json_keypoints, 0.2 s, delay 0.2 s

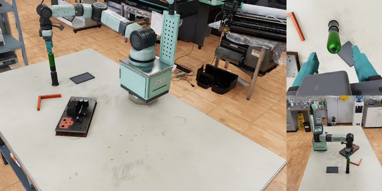R 364 -477 262, -1 0 -100, -50 -87 1, 66. Camera 1001 1020 933, -59 -60 -54, -74 68 5
{"arm": {"points": [364.7, -476.6, 382.4, 385.4, -439.7, 262.2, 342.2, -514.2, 262.7]}}

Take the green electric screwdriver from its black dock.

{"arm": {"points": [365.7, -477.1, 374.1, 385.1, -442.4, 253.8, 344.5, -512.4, 254.3]}}
